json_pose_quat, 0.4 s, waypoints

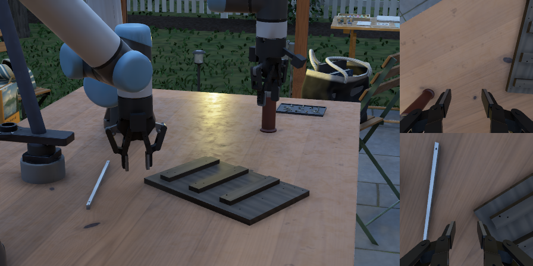R 231 -2 824, 0 1 -100, 90 44 0, 40. L 478 301 911, 0 0 -100, -43 -90 0, 55. Camera 687 -1263 1324, -23 92 -31, 97 24 0
{"right": {"position": [0.231, -0.002, 0.824], "rotation": [0.002, -0.529, -0.849, -0.002], "gripper": 0.040}, "left": {"position": [0.478, 0.301, 0.911], "rotation": [0.000, -0.976, 0.218, 0.001], "gripper": 0.055}}

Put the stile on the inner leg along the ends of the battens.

{"right": {"position": [0.201, -0.007, 0.821], "rotation": [0.001, -0.205, -0.979, -0.001]}, "left": {"position": [0.478, 0.302, 0.911]}}
